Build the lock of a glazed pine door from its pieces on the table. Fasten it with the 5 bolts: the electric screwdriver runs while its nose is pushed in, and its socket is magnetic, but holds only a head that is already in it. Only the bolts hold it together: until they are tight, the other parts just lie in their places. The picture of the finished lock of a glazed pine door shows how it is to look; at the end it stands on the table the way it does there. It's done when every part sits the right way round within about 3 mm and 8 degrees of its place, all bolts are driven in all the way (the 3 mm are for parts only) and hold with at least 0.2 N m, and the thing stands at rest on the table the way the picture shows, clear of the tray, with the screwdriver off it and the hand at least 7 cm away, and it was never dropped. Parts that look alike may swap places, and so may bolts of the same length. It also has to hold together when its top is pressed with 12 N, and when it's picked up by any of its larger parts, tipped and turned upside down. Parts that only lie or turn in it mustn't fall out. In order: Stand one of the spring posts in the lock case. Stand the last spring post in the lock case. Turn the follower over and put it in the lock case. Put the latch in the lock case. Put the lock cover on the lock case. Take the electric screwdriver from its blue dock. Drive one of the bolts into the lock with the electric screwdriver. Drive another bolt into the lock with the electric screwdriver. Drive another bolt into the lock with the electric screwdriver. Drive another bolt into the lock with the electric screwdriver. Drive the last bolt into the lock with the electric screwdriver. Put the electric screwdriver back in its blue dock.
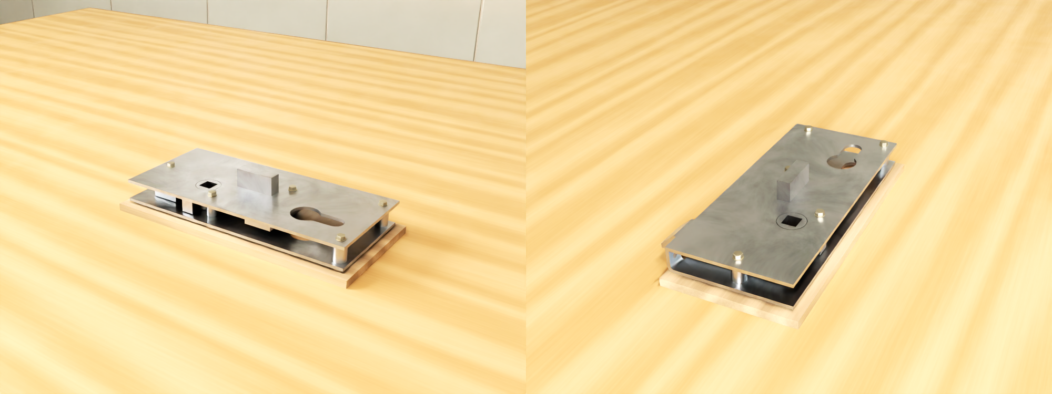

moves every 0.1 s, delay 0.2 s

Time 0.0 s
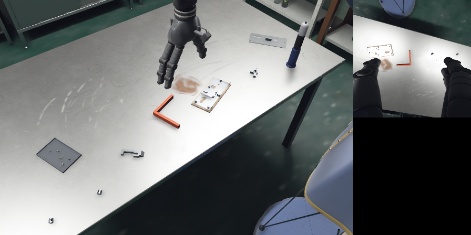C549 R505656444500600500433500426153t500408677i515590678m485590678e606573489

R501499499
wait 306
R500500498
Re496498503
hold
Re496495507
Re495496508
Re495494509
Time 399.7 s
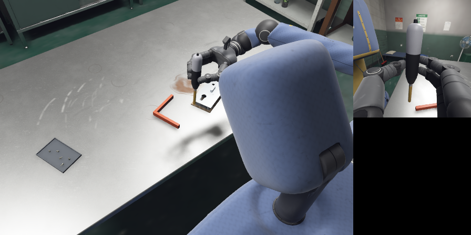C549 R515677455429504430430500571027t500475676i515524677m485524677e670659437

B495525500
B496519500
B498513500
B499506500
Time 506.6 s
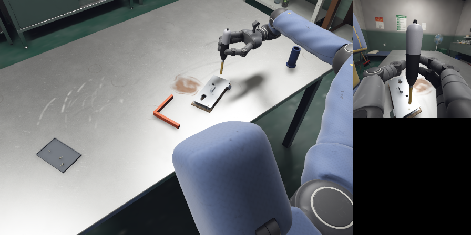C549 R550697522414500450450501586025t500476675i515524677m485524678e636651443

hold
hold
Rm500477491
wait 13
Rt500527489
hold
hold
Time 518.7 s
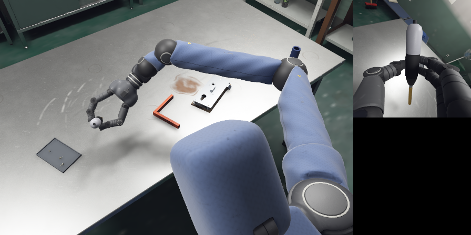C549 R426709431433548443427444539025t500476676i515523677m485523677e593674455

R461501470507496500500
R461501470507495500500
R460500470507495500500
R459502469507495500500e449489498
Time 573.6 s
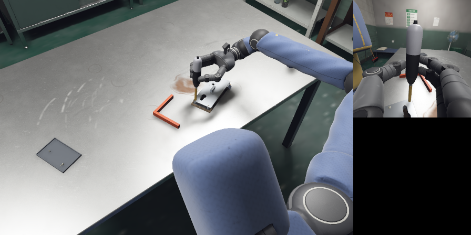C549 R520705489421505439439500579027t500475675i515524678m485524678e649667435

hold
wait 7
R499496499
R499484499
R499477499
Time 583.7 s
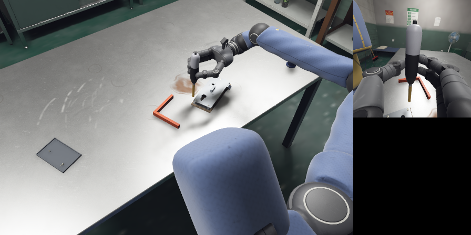C549 R516698486422508438437496578027t500474676i515523678m485523677e650665434

R464505471513494499500e483482511
R462505470514494499500
R461505471515494499500
R461506470514493499500
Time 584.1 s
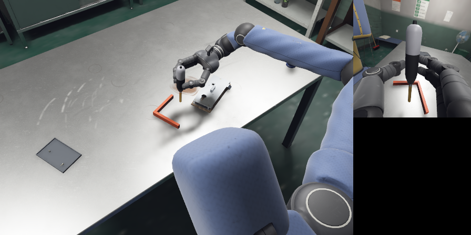C549 R502701474427521434431483571027t500474676i515523678m485523677e645659438

R462505471513493499500e475484513
R462506470513492499500
R462505470513492499500
R462505470513492500500
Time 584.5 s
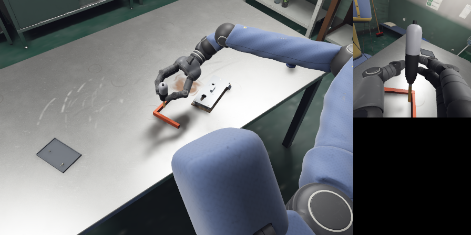C549 R485705462435535433424471558027t500474676i515523678m485523677e635653443

R462506469513491499500e465482513
R461505469513491499500
R461504469513491499500
R462504470512491500500e458482511
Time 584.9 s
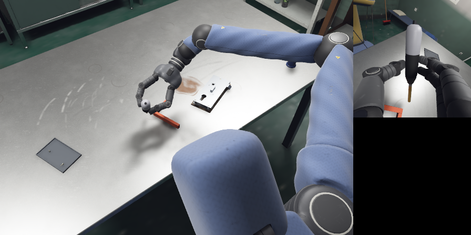C549 R469709449444548432417461541027t500474676i515523678m485523677e621646449

R461504469511490500500
R461505470511490499500
R461507469511490499500e448482506
R460504469511489499500
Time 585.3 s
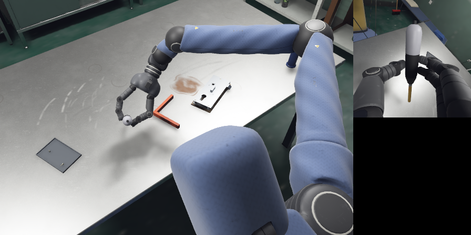C549 R455711438452558434413456524027t500474676i515523678m485523677e603638453

R461503470511489499500
R461504470510489499500e443481499
R461505469510489499500
R460506469509488499500
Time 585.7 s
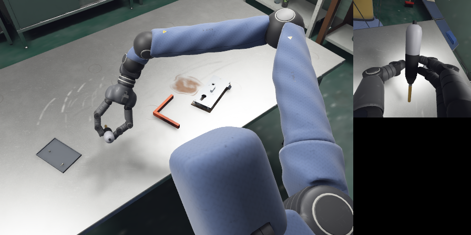C549 R436716423466570438410456500027t500474676i515523678m485523677e579630455

R461507470509488499500e436482489
R462506471508488499500
R463505470508488498500
R466506473508489498500e441485481
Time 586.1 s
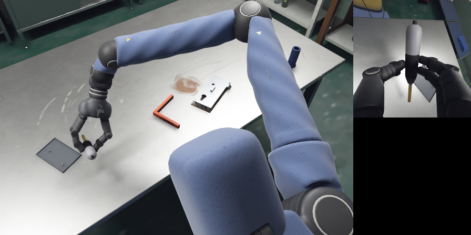C549 R419719411478579442412459478027t500474676i515523678m485523677e553622452

R469505475507490499500
R475504479506492499500e456489481
R479503483505493499500
R486504488503495500500
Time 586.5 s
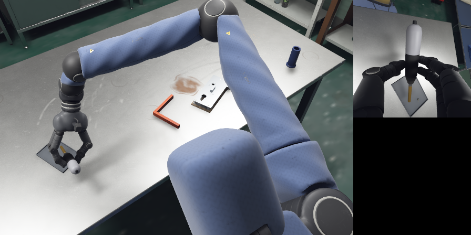C549 R407722401488584447415463461027t500474676i515523678m485523677e528615444

R492508492502498500500
R498506497501499500500
R499501499t500528488
hold
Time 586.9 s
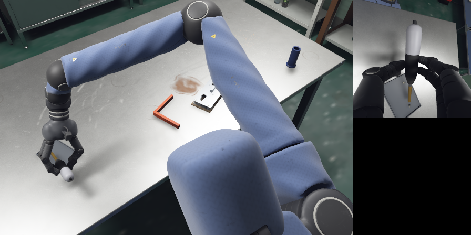C549 R401726395493587451418466453027t500474676i515523678m485523677e516613439

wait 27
Rm500477491
hold
hold
hold
hold
hold
hold
hold
hold
hold
hold
hold
hold
hold
hold
hold
R498500501
R495503504
R494504505
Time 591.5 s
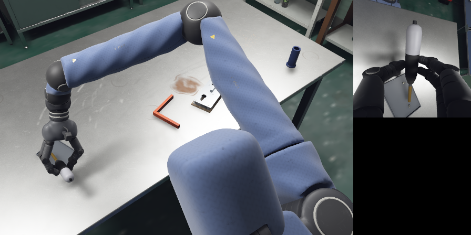C549 R400726395493587451419466453027t500474676i515523678m485523677e516613438

R494504505
R497501503
hold
hold
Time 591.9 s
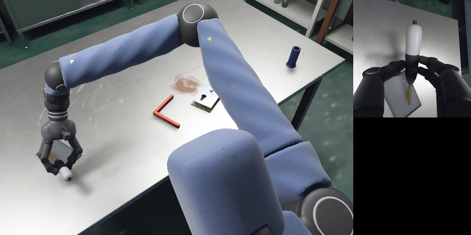C549 R398729398493587451419466453027t500474676i515523678m485523677e513615438

hold
hold
R499499499
hold
hold
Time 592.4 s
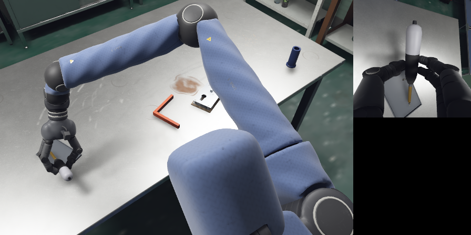C549 R398729398493587451419466453027t500474676i515523678m485523677e513615438

hold
R499498500
R497498502
R496498504
R496498504
R496498504e494500497
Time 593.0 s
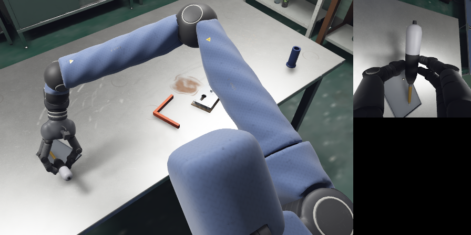C549 R398729398493587451419466453027t500474676i515523678m485523677e513615438

R495498506
R494498507
R494499507
R493498504500503500500
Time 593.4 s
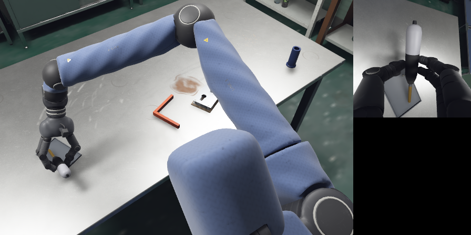C549 R396729401493587451419466453027t500474676i515523678m485523677e511615437

R492497500500506500500
R490498495500511500500
R485499490500516500500e506516508
R482498488500519500500
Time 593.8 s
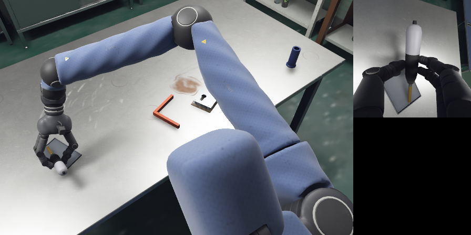C549 R393729403491587451417466456027t500474676i515523678m485523677e510616437

R480497489500520500500
R480498491500520500500
R480498494500520500500
R480498495500520501500e500515504
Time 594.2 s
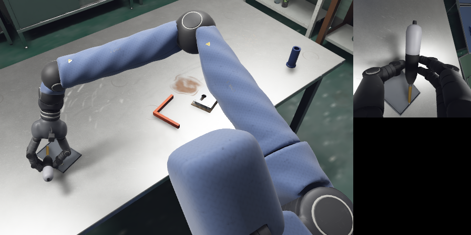C549 R385729399479587455408467479027t500474676i515523678m485523677e513623440

R479498496500520501500
R478498498500520501500
R478498500500519500500
R479497502500519500500e492509498
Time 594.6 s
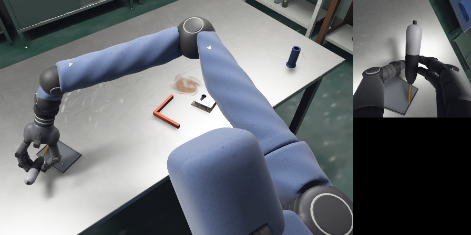C549 R376729398466587463406467508027t500474676i515523678m485523677e513629441

R479498503500519501500
R486498504500515501500
R495498505
R503498506
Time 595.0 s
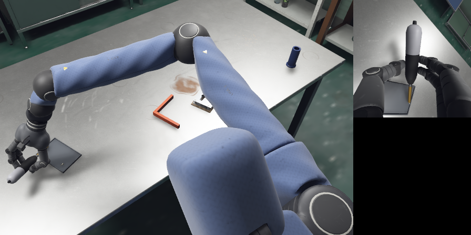C549 R366729399458587474412467534027t500474676i515523678m485523677e509633441

R506499507e505499502
R506498508
R505497508
R505498508
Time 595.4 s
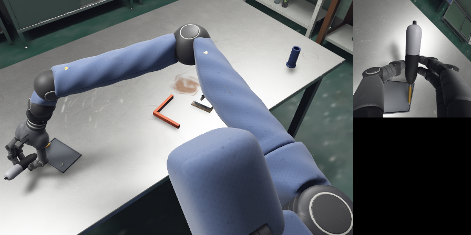C549 R366729402456587477414467539027t500474676i515523678m485523677e510633441

R504499506
R502499503
R501499501
hold
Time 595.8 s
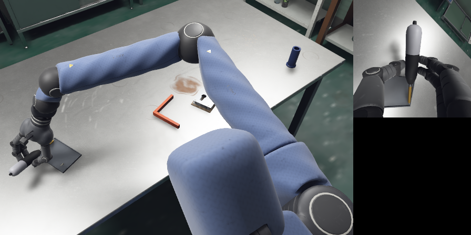C549 R368729406456586477414467539027t500474676i515523678m485523677e513633443

hold
R500499499501502504500
R501500499503505511500
R503500499504507515500
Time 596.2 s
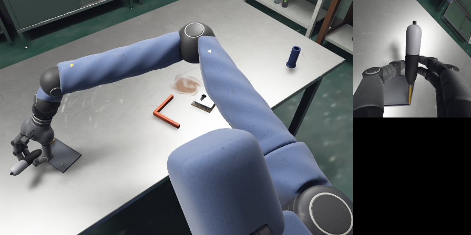C549 R369729407456587477414467539027t500474676i515523678m485523677e514633443

R503500498504508517500e531523515
R502500498504508517500
R502501498504508517500
R502501498504507515500
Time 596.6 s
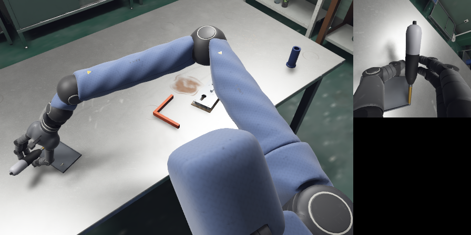C549 R369729407441579485424452544027t500474676i515523678m485523677e524640448

R502500498503505512500
R500498499500501503500
R499498499497496493500
R498497500496493486500
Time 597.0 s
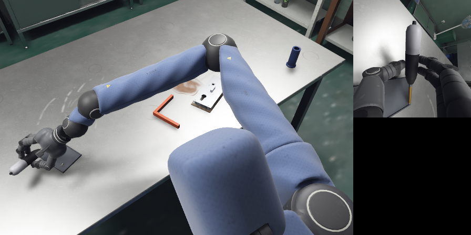C549 R369729406423563497443433547027t500474676i515523678m485523677e533650452

R498498500496492483500e474473489
R498497501495492483500
R499496501495492483500
R499496501495492483500
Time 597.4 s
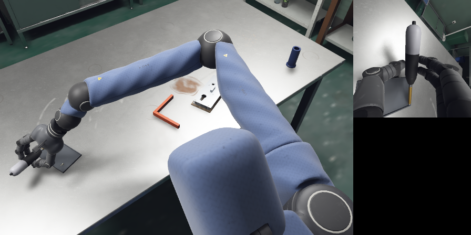C549 R369729406434574488430445545027t500474676i515523678m485523677e527643449

R498497501496492483500e460478479
R497498501496493482500
R497497501496493482500
R498499500496492483500
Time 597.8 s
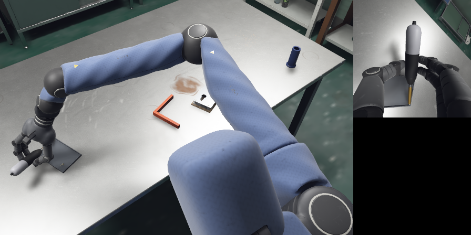C549 R369729407456586476414467539027t500474676i515523678m485523677e514634443

R498498501496492483500
R498499501496492483500
R498498500496493484500
R498496499498495488500
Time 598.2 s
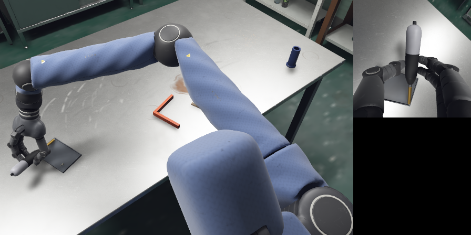C549 R368729407481592466405492530027t500474676i515523678m485523677e494627430

R499494498
R499492495
R499492490
R498494487
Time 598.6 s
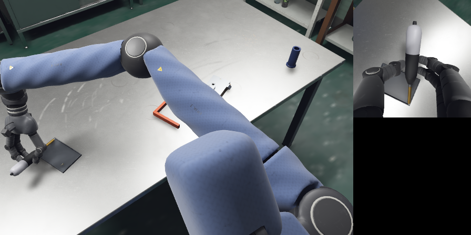C549 R368729407499592462403509523027t500474676i515523678m485523677e478623416

R497495488
R498496492
hold
R501497499
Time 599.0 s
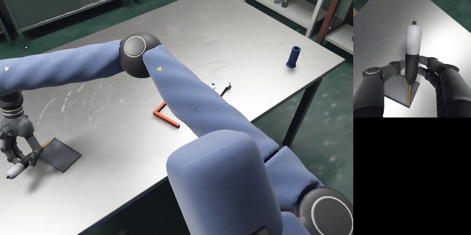C549 R367727402499593462403509523027t500474676i515523678m485523677e477622414

hold
hold
hold
hold
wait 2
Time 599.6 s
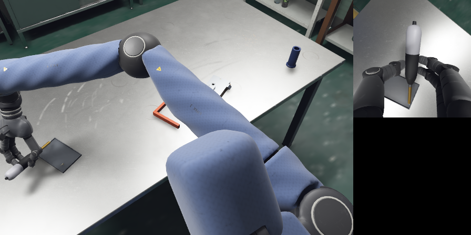C549 R366726401499593462403509523027t500474676i515523678m485523677e477622414

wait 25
Rt500529487
hold
hold
Rm500478492
hold
hold
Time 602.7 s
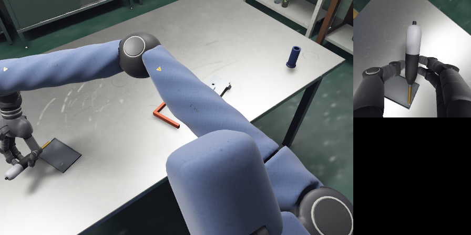C549 R366726401499593462403509523027t500474676i515523678m485523677e477622414

hold
Rm500477491
hold
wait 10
R501497500
